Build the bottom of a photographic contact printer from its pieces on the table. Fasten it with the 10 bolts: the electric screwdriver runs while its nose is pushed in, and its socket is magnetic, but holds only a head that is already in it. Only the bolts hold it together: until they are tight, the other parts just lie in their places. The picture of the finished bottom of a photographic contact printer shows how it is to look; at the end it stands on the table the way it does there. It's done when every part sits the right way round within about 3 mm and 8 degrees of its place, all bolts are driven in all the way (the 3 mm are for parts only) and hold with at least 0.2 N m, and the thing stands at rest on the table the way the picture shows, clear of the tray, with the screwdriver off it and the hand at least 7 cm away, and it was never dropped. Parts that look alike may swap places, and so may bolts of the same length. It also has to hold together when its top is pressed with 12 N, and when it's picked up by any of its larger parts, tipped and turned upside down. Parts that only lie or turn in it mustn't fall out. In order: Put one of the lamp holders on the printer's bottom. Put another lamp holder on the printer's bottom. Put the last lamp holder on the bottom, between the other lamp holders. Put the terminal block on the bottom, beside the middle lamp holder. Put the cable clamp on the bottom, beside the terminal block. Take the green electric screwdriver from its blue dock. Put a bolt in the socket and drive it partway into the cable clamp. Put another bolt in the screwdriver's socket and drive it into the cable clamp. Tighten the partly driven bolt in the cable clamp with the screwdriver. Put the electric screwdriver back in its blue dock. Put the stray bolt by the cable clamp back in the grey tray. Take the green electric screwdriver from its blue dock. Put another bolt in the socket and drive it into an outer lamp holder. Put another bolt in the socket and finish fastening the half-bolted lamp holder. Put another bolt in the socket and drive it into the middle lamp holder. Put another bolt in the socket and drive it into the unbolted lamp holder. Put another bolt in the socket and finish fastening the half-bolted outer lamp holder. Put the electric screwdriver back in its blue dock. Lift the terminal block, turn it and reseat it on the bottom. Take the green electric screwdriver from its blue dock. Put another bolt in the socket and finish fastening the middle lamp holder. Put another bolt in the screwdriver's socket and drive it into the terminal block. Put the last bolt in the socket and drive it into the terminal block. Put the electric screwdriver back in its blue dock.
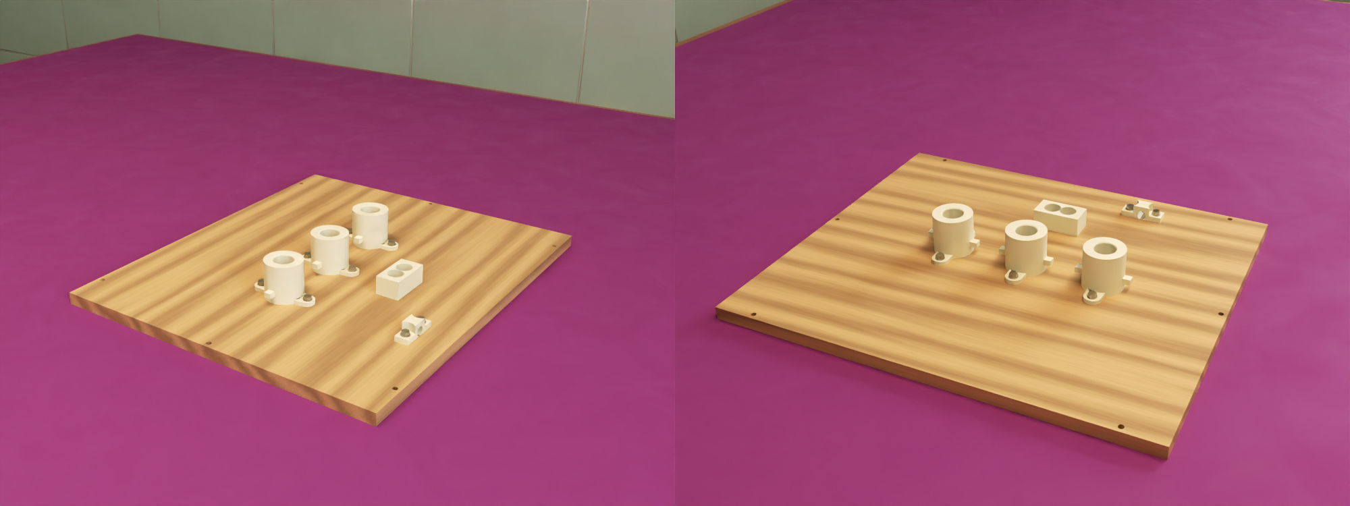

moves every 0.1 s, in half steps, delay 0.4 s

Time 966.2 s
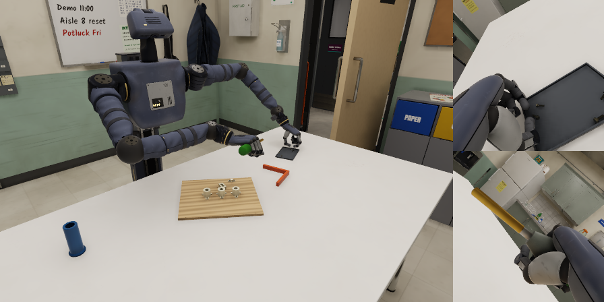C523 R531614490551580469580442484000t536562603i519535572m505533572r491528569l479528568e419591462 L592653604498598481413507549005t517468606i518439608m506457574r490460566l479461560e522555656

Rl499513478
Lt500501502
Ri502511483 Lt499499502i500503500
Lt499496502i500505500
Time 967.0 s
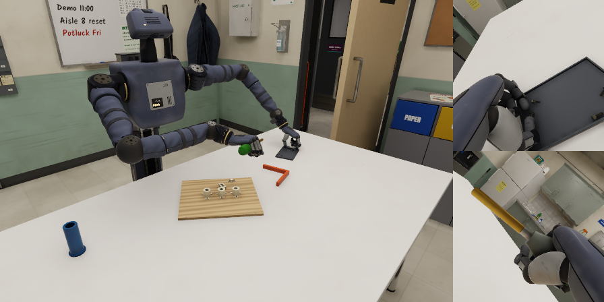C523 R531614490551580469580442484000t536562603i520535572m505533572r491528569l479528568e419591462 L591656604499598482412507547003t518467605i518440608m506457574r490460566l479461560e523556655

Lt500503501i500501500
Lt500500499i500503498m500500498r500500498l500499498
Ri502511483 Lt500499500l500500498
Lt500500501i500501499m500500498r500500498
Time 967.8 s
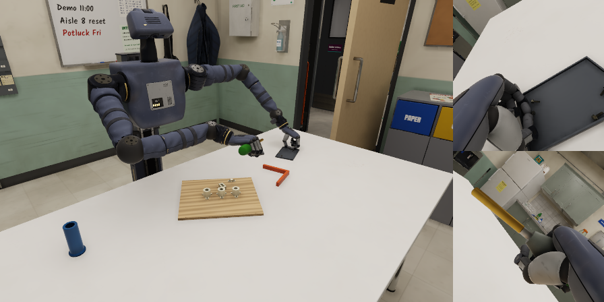C523 R531614490551580469580442484000t536562603i520535572m505533572r491528569l479528568e419591462 L592656604499598482412507547000t518462604i519449607m506457573r490460564l479461558e523556655

Ri501511483
Lt500505503
hold
L497500499t500505504
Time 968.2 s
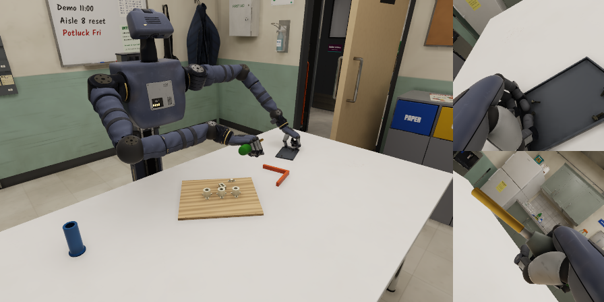C523 R531614490551580469580442484000t536562603i520535572m505533572r491528569l479528568e419591462 L592656604499598482412508547000t518463605i518441608m506457574r490460566l479461559e523556655

Ri502511483 L496496500
L496488500498502501500
L498478501t499504502
L505462504t500501500
L505450513t500498499
L506450515t500497498
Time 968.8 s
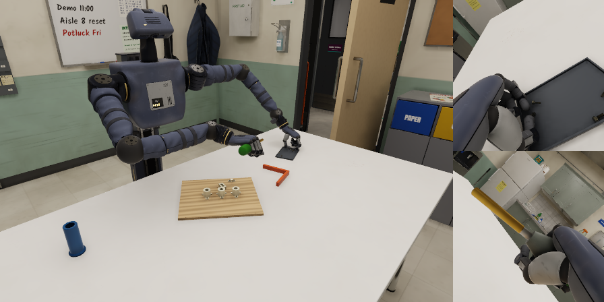C523 R531614489551580469580442484000t536562603i519535572m505533572r491528569l479528568e419591462 L592655604499598482412508547003t518466606i518440608m506457574r490460566l479461559e523556655

L507460514e483488515
L505478509
hold
hold
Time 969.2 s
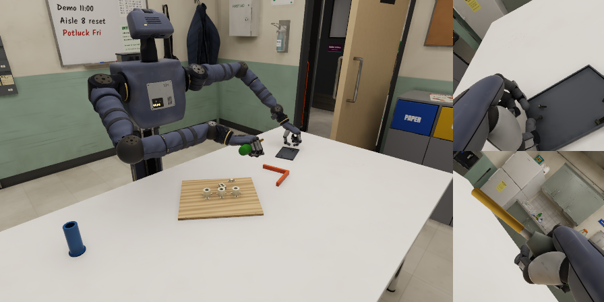C523 R531614489551580469580442484000t536562603i519535572m505533572r491528569l479528568e419591462 L592649605498598482413507548006t518469608i518440608m506457574r490460566l479461559e520552658

hold
hold
Ri502511483
hold
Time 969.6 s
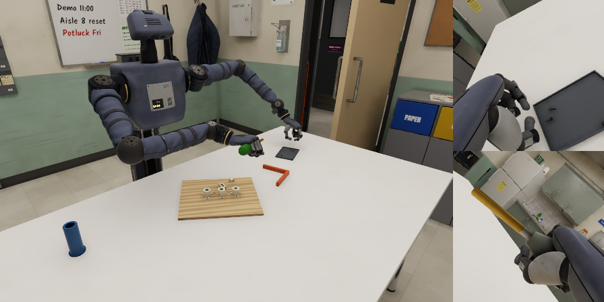C523 R531614490551580469580442484000t536562603i519535572m505533572r491528569l479528568e420591462 L593643607498598482413507548003t517467606i518440608m506457574r490460566l479461559e518551660

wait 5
L500498500
L512500501500498500500
L526502502
L549506499500496500500
L571510497500494500500
L560518494500492500500
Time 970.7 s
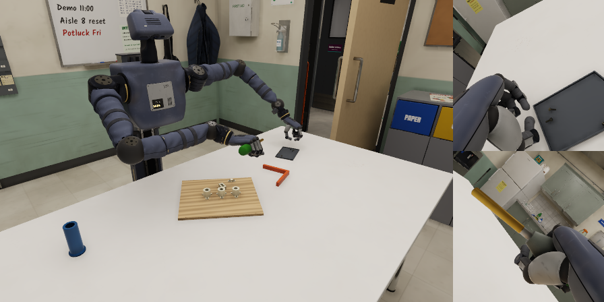C523 R531614490551580469580442484000t536562603i519535572m505533572r491528569l479528568e420591462 L594643607498598482413507548003t517467606i518440608m506457574r490460566l479461559e518551660

L531524491502490499500
L494524492502490499500
L463516494501492497500
L449514497499494498500
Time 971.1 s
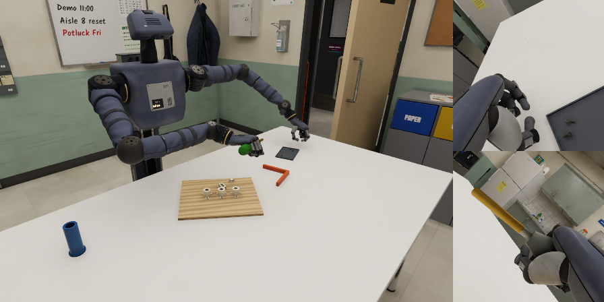C523 R531614490551580469580442484000t536562603i519535572m505533572r491528569l479528568e420591462 L605645607499598481411507545003t517467606i518440608m506457574r490460566l479461559e523556655

L452512494500496500500
L461512493
Rr499514481 L467510492500498500500
L469508496
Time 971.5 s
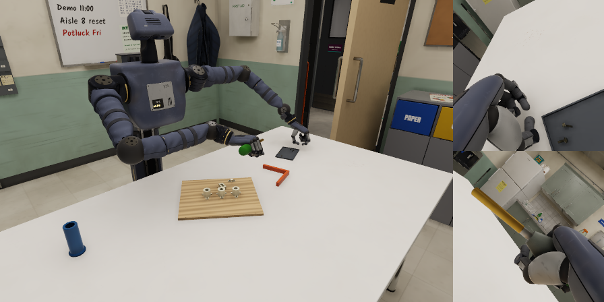C523 R531614489551580469580442484000t536562603i519535572m505533572r491528569l479528568e420591462 L603650605500598482408508539003t517467606i518440608m506457574r490460566l479461559e525558653

L470508495
L476514497500498500500
L483518498
L493516499
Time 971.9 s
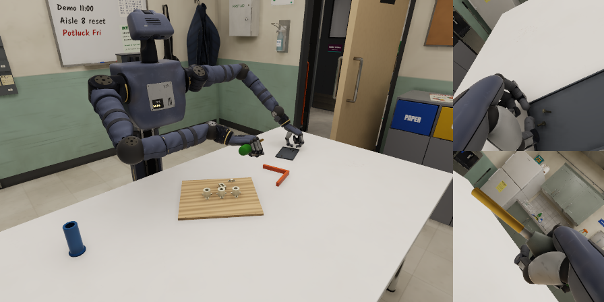C523 R531614489551580469580442484000t536562603i519535572m505533572r491528569l479528568e420591462 L595652604500598482408507538003t517467606i518440608m506457574r490460566l479461559e522555656

Rl499513478 L497508499
L498504501
Rr498514482
hold
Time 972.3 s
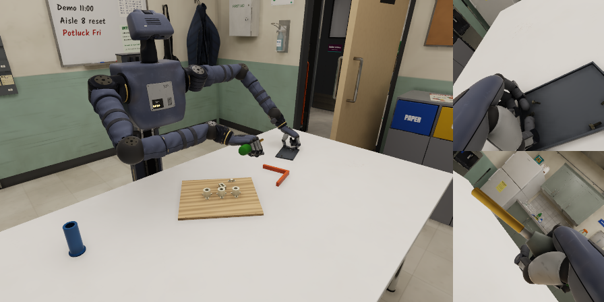C523 R531614490551580469580442484000t536562603i519535572m505533572r492528569l479528568e420591462 L591655603500598482407507537003t517467606i518440608m506457574r490460566l479461559e522555657

Lt500500502i500502500
Lt500501501i500502499m500500499
Lt500499500i500503499m500500497r500500497l500499498
Li500503499m500500497l501500497
Lm500500497r500500497l501500497
Lt500499500m500500497r500500497l500500498
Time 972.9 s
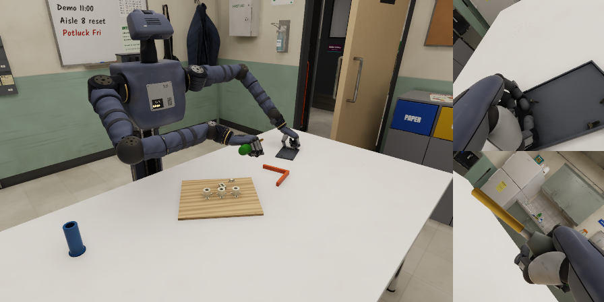C523 R531614490551580469580442484000t536562603i519535572m505533572r491528569l479528568e420591462 L590656603501598482407507537002t517465605i518440608m506457574r490460566l479461559e522556657

Li500501500m500500497l500499498
Ri503511483 Lt500499501i500501500m500500497r500499498
Li500501500r500499498l500499499
Lt500499501i500501500
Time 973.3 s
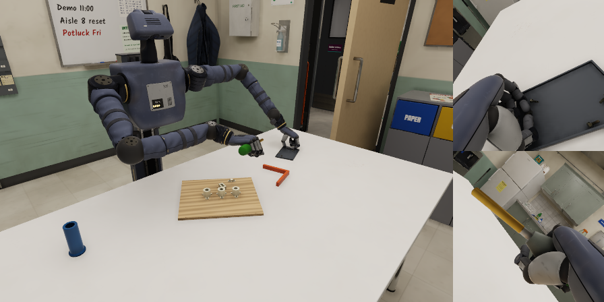C523 R531614490551580469580442484000t536562603i519535572m505533572r491528569l479528568e420591462 L590656603500598482407507537000t517464605i519444607m507457571r490460563l479461557e522556657

Ri502511483 Lt500499500
Li500501499
Lt500499500
Li500501500l500500499
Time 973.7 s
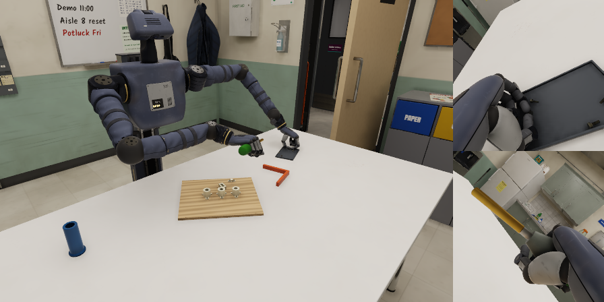C523 R531614490551580469580442484000t536562603i520535572m505533572r491528569l479528568e420591462 L590656603500598482407507537000t518463605i519445607m507457567r490459560l479460555e522556656

Lm500499499
hold
R500500500500500500500 Lt500499501i500501500
hold
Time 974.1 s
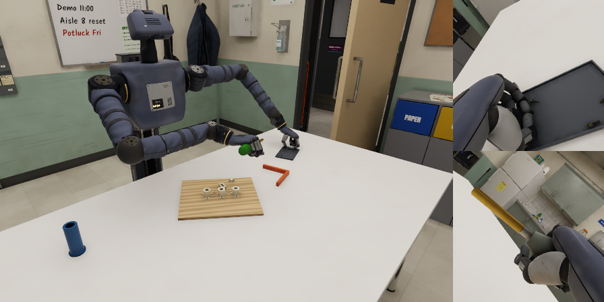C523 R531614490551580469580442484000t536562603i520535572m505533572r491528569l479528568e420591462 L590656603500598482407507537000t518461604i519446606m507457567r490459560l479460554e522556656

Li500501500
L500500500t500499500i500502499
hold
hold
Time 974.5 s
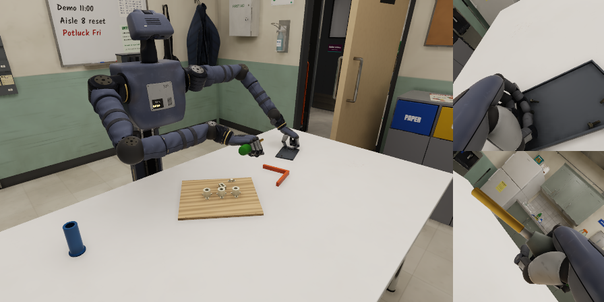C523 R531614489552580469580442485000t536562603i520535572m505533572r491528569l479528568e419591462 L590656603500598482407507537000t518461604i519446607m507456566r490459559l478460553e522556656

hold
L501502502
hold
L503504501
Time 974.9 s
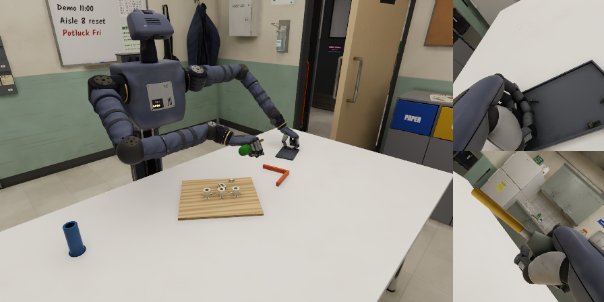C523 R531615489552580469580442484000t536562603i520535572m505533572r491528569l479528568e419591462 L590656603500598482407507537000t518460605i519447607m507456566r490459559l478460553e522556656

Ri501511483
Rr499514482
hold
hold
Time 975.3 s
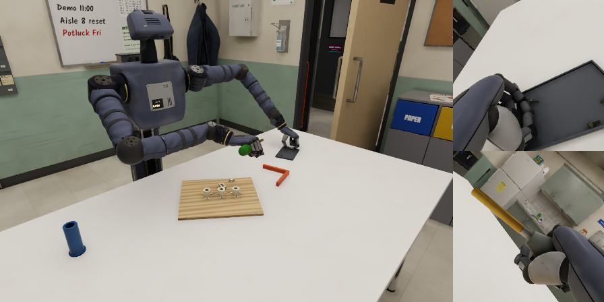C523 R531615489552580469580442484000t536562603i520535572m505533572r491528569l479528568e419591462 L590656603501598482407507537000t518460605i519447607m507456566r490459559l478460553e522556656

hold
hold
Ri502511483
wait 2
Rr498514482 L501502502
Rl498513478 L501500502
L501496502
L500488500
L495476496498500501500
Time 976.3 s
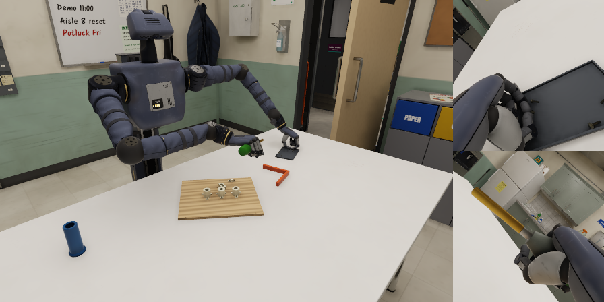C523 R531615489552580469580442484000t536562603i519535572m505533572r492528569l479528568e419591462 L591656603501598482407507537000t518460604i519447607m507456566r490459559l478460553e522556656

Rl499513478 L489464483497502504500
L481454472497502506500
L472448456493504508500
L466444443492506511500
